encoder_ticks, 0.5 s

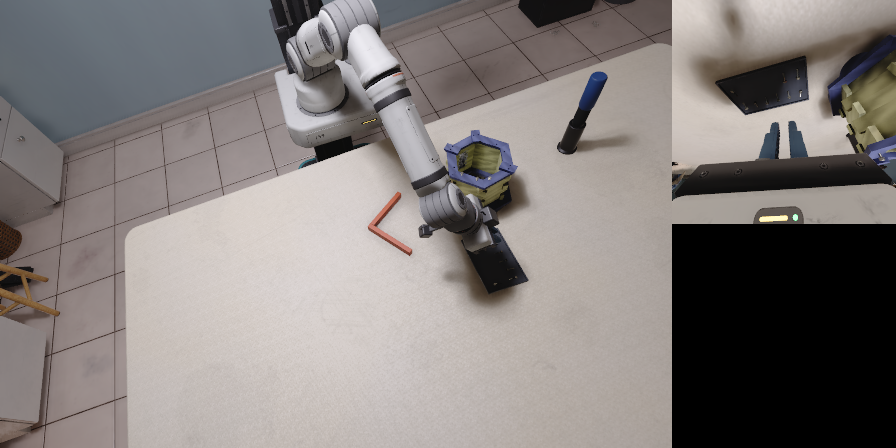R joints -13 47 81 43 53 84, 679 262 94, 1 56 -83, -99 12 7, 12. Torso joints 419. Base. Camera 1062 -42 937, -53 -2 -85, 23 96 -17
1905,2580,2969,2537,2647,2998,12,419,0,0,2048

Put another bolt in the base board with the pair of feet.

1975,2755,2852,2828,2768,2672,12,419,0,0,2048
